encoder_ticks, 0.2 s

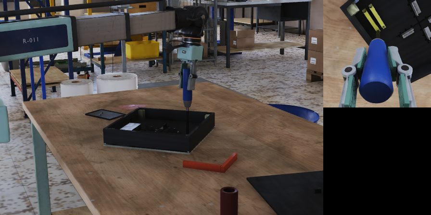R joints -16 91 163 163 0 -100 1, 773 207 208, -14 -3 -99, -25 97 0, 31. Torso joints 685. Base. Camera 16 -1396 583, 37 90 -25, 92 -39 -2
1867,3088,163,163,2048,916,2064,31,685,0,0,2048

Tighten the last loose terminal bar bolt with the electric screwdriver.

1880,3096,153,153,2046,907,2051,22,685,0,0,2048
